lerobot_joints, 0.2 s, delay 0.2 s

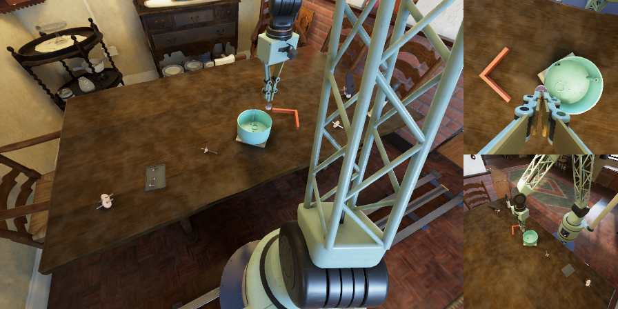R joints 23 25 115 -2 40 -27, 634 -261 179, 0 -2 -100, -9 100 -2, 3. Torso joints 7. Base. Camera 48 180 670, 56 -25 -79, -41 -91 0
{"j1.pos": 22.8, "j2.pos": 24.9, "j3.pos": 114.6, "j4.pos": -1.6, "j5.pos": 39.8, "j6.pos": -27.1, "grip.pos": 2, "t1.pos": 7.3, "forward.pos": 0.0, "left.pos": 0.0, "turn_left.pos": 0.0}

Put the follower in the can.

{"j1.pos": 18.9, "j2.pos": 25.6, "j3.pos": 118.1, "j4.pos": 0.1, "j5.pos": 36.3, "j6.pos": -29.2, "grip.pos": 0, "t1.pos": 7.3, "forward.pos": 0.0, "left.pos": 0.0, "turn_left.pos": 0.0}
